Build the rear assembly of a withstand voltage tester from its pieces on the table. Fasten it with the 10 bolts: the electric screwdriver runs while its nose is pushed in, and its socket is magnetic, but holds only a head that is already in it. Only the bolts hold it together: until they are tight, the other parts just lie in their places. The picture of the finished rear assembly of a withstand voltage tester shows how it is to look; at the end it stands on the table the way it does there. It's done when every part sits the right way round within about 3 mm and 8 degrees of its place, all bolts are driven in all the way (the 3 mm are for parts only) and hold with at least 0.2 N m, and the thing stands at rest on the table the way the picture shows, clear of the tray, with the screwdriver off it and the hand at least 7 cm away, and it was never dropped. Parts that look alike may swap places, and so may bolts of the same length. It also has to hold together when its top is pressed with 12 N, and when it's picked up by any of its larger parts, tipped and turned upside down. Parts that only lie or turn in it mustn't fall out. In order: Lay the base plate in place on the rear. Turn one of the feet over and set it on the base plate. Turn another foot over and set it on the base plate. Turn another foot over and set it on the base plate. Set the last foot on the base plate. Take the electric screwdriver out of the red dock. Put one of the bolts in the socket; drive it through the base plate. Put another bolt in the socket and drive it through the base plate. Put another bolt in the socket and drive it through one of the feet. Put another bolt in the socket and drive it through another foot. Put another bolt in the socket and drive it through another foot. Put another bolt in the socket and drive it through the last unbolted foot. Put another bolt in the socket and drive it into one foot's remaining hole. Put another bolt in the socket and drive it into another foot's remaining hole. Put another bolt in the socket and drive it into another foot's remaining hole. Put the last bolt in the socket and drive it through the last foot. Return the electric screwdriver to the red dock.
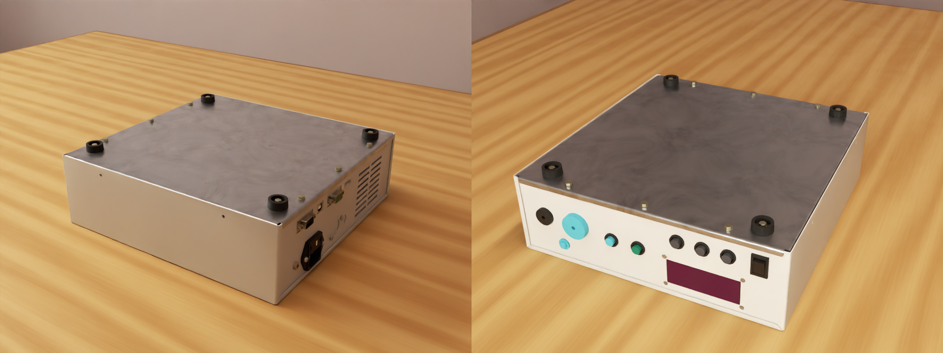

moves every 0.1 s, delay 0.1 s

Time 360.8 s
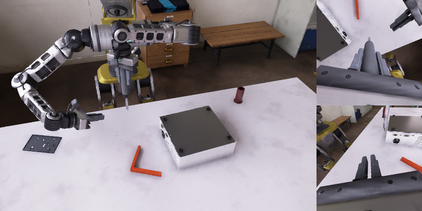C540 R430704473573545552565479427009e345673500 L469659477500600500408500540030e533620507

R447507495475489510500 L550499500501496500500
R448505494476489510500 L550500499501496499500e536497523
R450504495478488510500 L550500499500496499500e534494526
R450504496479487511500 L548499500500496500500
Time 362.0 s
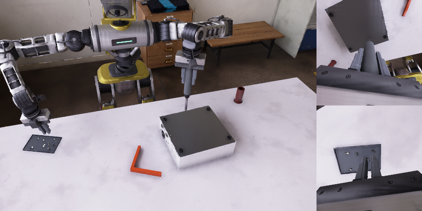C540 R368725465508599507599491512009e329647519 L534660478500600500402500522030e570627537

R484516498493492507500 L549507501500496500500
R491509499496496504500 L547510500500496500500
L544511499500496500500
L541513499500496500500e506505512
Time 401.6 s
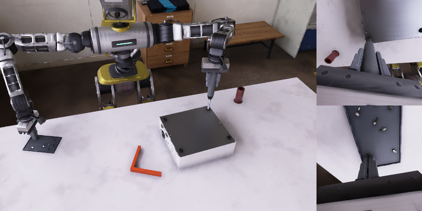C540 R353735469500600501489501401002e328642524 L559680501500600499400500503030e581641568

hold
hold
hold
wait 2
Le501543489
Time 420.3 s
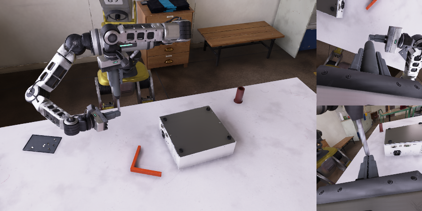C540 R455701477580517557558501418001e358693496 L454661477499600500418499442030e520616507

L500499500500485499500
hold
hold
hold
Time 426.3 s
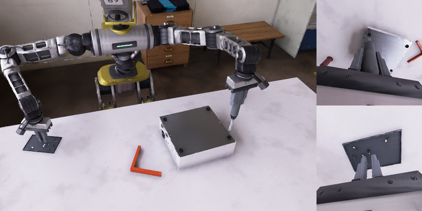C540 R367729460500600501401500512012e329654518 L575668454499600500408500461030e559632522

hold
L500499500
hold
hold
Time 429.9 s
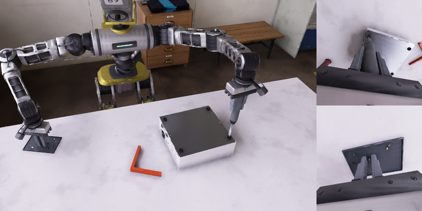C540 R366734456501600501400501510012e331658515 L575676453500600500408500461030e561635522

R499504500 L500503501
hold
R500501500
R500501500500500500488
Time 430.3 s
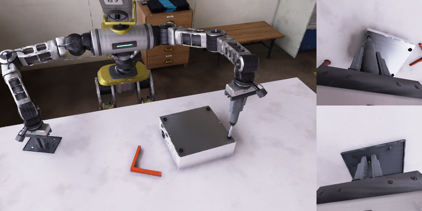C540 R366735456501600500401500510012e331658515 L575676453500600500408500461030e561635523

hold
hold
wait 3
R501500500
R501498500
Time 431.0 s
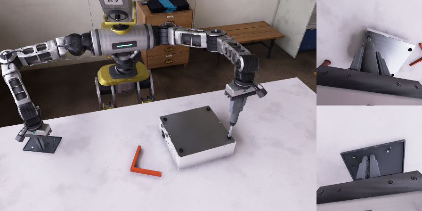C540 R366735456500600500401500510006e331658515 L575676453500600500408500461030e561636523

R500496500
R497495499
R494495498
R492499497
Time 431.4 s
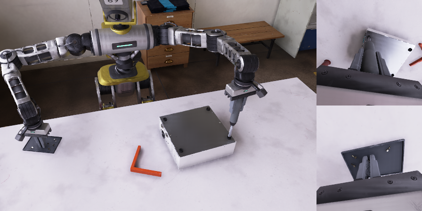C540 R365734456501600500401501510006e330657515 L575676453500600500408500461030e561636523

R493503498
R497505499
R499505499500500500514
R500503500500500500505
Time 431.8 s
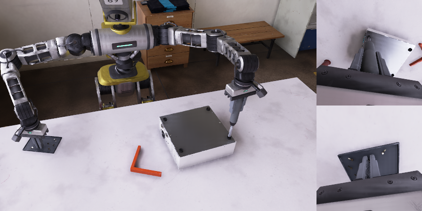C540 R363735455501600500401501510006e330657515 L575676453500600500408500461030e561635523

hold
hold
hold
R500496500
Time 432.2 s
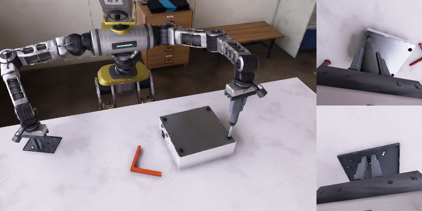C540 R363735455501600500401501510011e330657515 L575676453500600500408500461030e561635523

R500492501
R500489504
R501489508
R501491508
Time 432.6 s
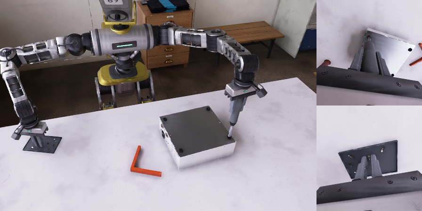C540 R363731457501600500401501510011e329654517 L575676453500600500408500461030e561636523

R501494506
R500497504
hold
hold
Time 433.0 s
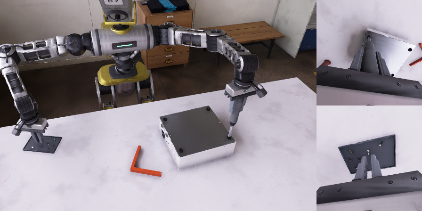C540 R363729459501600500401501510011e329653519 L575676453500600500408500461030e561636523

hold
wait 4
L501500500
L501498500
hold
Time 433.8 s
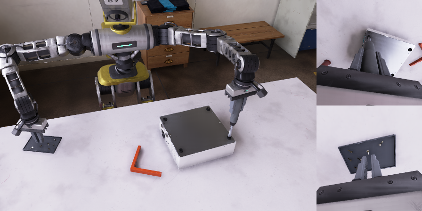C540 R363730459501600500401501510011e329653518 L575676453499600500408499461030e561636523

hold
L500498500
L500499500
L500501500
L500502500
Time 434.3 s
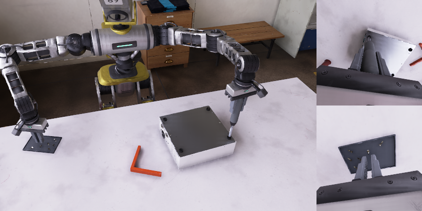C540 R363729459501600500401501510011e329653518 L575677453500600500408500461030e561636523

hold
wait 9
L500500500
L500501500
L500502501
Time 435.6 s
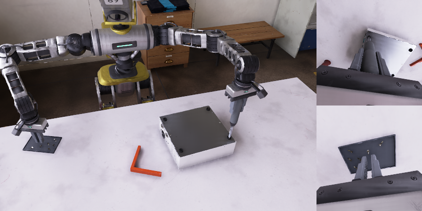C540 R363729459501600500401501510011e329653518 L575678453500600500408500461030e561636523

L500501501
hold
hold
hold
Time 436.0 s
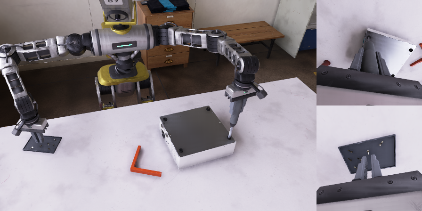C540 R363729459501600500401501510011e329653518 L575678453499600500408499461030e562636523

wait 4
L500502500
L500504500
L500506500
hold
L501505500
L501506500
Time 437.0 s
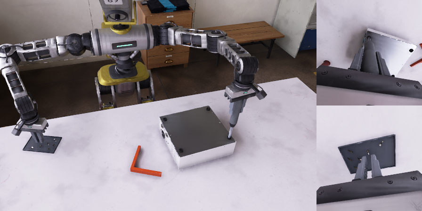C540 R363729459501600500401501510011e329653518 L575678453500600500408500461030e562637523

hold
L501506500
hold
L501506500
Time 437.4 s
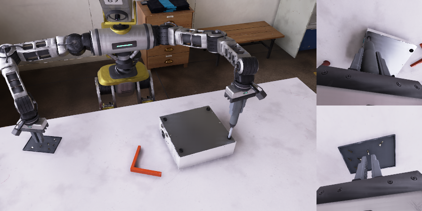C540 R363730459501600500401501510011e329653518 L575679453500600500408500461030e562637523

L501507500
hold
hold
hold
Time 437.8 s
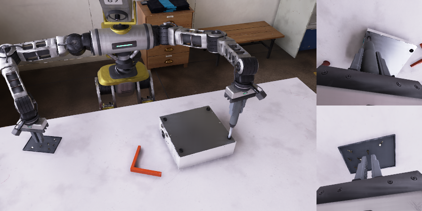C540 R363730459501600500401501510011e329653518 L575679454500600500408500461030e562637523

hold
L501507500
hold
hold
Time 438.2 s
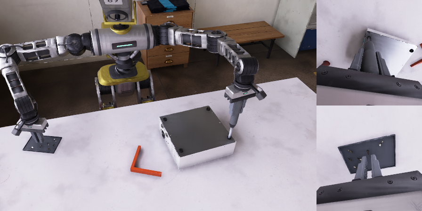C540 R363730459501600500401501510011e329653518 L575679454500600500408500461030e562637523

L501507500
hold
hold
L501507500
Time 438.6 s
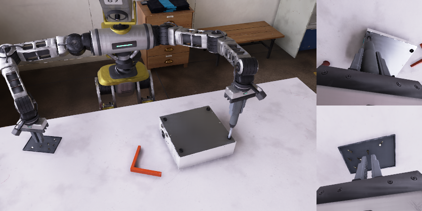C540 R363729459501600500401501510011e329653518 L575679454500600500408500461030e562637523

hold
hold
L501507500
hold
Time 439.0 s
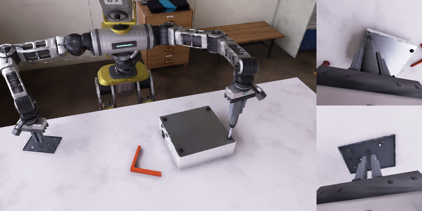C540 R363729459501600500401501510011e329653518 L575680454500600500408500461030e562637523

hold
L501507500
hold
hold
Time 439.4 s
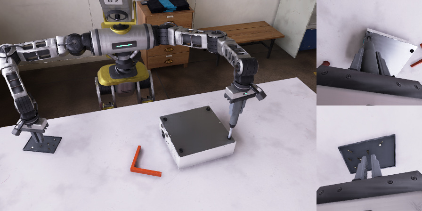C540 R363729459501600500401501510011e329653518 L575680454500600500408500461030e562637523

L501507500
hold
hold
hold
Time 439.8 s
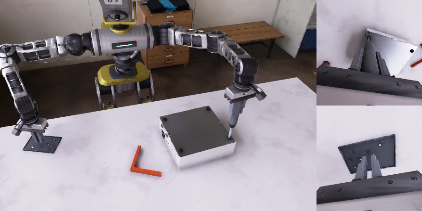C540 R363729459501600500401501510011e329653518 L575680454500600500408500461030e562637523

L501507500
hold
hold
hold
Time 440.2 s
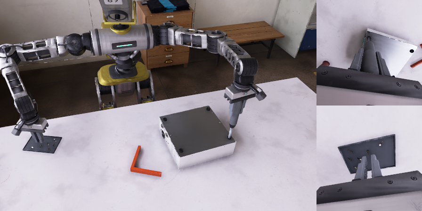C540 R363729459501600500401501510011e329653518 L575680454500600500408500460030e562637523

hold
hold
hold
hold
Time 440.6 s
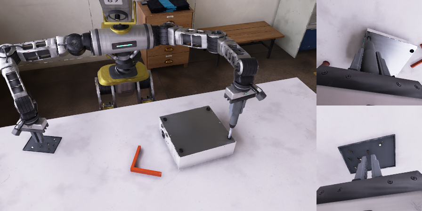C540 R363729459501600500401501510011e329653518 L575680454500600500408500461030e562637523

Le503516499
hold
hold
L501507500
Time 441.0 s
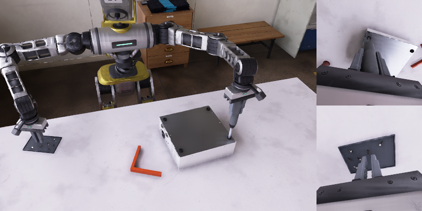C540 R363730459501600500401501510011e329652518 L575680454500600499408499461030e563641523

hold
hold
hold
hold
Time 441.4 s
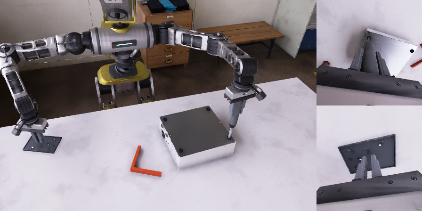C540 R363730459501600500401501510011e329652518 L575680454500600500408500461030e563641523

hold
hold
R501502500500501500500 L501505500
R501503500500502500500 L501504500
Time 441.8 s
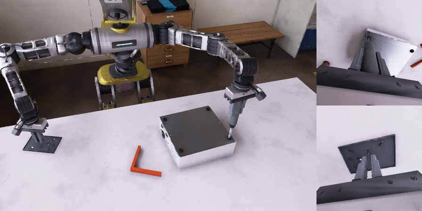C540 R363730459501600500401501510011e329652518 L575680454500600500408500461030e563641523

R501506499500504501500 L500500500
R501510499500506501500 L500496500
R501511500501505500500 L499491500
R501509500500504500500 L499484501
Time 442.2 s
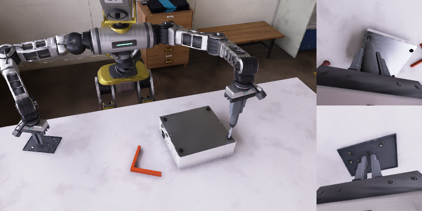C540 R364733459500600501402500518011e330654517 L575679453500600500408500461030e562640523

R501507500500503500500 L493479502
R500505500500501500489 L485484503500499500500
R500503500 L473489505500498500500
R499502500 L462491509500497500500
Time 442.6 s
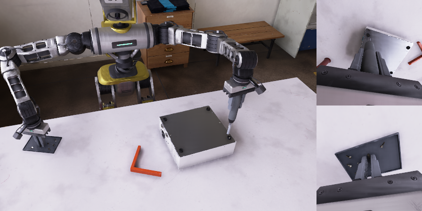C540 R364735458500600501402500520001e330655516 L571672454500600500408500460030e563637524

L454493511500497500500e507496510
L451495511500497500500
L451496510500496501500e500489504
L452496509500496501500
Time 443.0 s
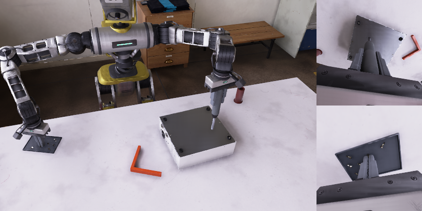C540 R364735458500600500402500520002e330655516 L548669459500600499411500455030e565635527

L451494510500497500500
L449494510500497500500
L449494510500496501500e490491491
L449495510500496501500
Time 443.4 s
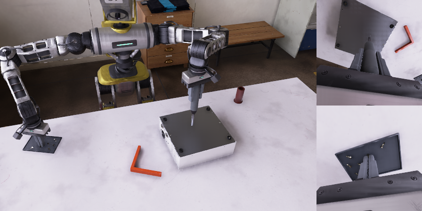C540 R364735458500600500402500520002e330654516 L529668463500600499413500451030e561631524

L451495510501497500500
L454495509501497500500
L453494508500497500500
L451494509499497500500
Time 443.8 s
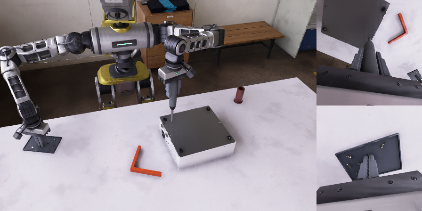C540 R364735458500600500402500520002e330654516 L505665467500600500416500446030e554628517

L450494510500496500500
L450495510500496501500
L451495509500497501500
L453495509500497500500
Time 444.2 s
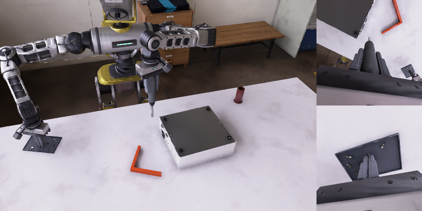C540 R364735458500600500402500520002e330654516 L483663472500600500419499442030e542624510

L452495508500496500500
L451495509500496500500
L456496509500497500500
L464497507500498500500
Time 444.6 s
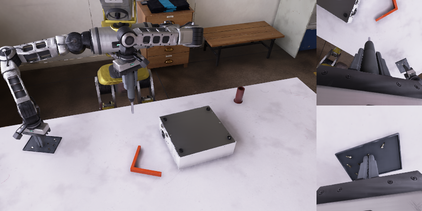C540 R364735458500600500402500520002e330654516 L462662475500600500422500437030e526621505

L474498504
L484498503500499501500
L492499502
hold
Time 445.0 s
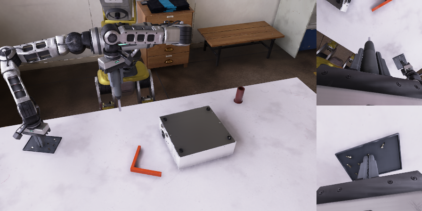C540 R364735458500600500402500520002e330654516 L454661477500600500423500436030e520620504

hold
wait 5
R500499500
R501497500501499499500
R509492501501494496500
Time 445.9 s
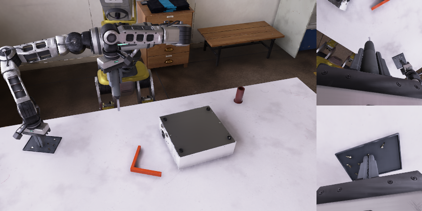C540 R364735458501600501402500519002e330654516 L454661477500600500423500436030e520620504

R518490503502487493500
R531490506504478488500
R542491508505471482500
R548491509505466479500
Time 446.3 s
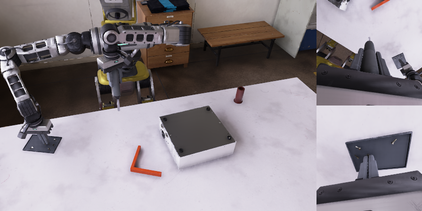C540 R374731460514599507401514495002e331656515 L454661477500600500423500436030e520620504

R550490510503464477500 L500499500
R551488511500465475500
R550487510498467473500
R547487509496469473500
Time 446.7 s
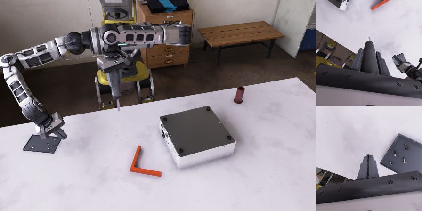C540 R399725466543586527434550444002e334663509 L454661477500600500423500436030e520620504

R545486509495471473500
R547485510492473471500
R549484510490474468500
R549484509488476466500
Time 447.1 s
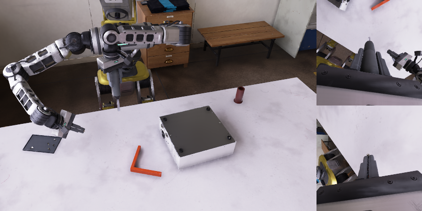C540 R420719470563566541490560420002e340673503 L454661477500600500423500436030e520620504

R548484509487478465500
R549487508485481465500
R549491508484484464500
R544494508484487466500
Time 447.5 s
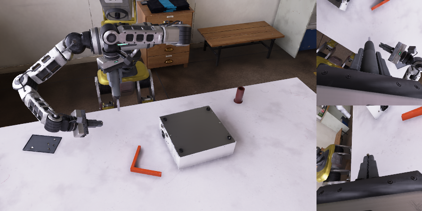C540 R439713473576541550536537415002e351687499 L454661477500600500423500436030e520620504

R537495508486490470500
R527496505490493479500
R517498502494496487500
R508500501497498494500
